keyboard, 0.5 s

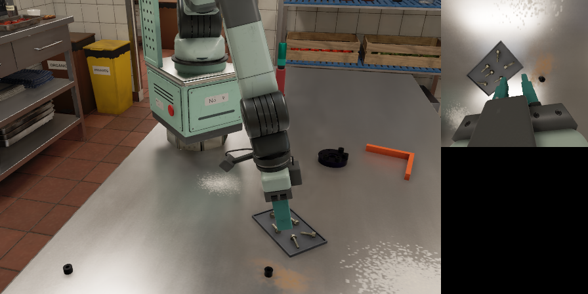R 123 479 623, 22 98 -2, -7 0 -100, 30. Camera 1318, 0 46 89, 100 0 0

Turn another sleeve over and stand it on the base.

> a31 f21 s63 l2
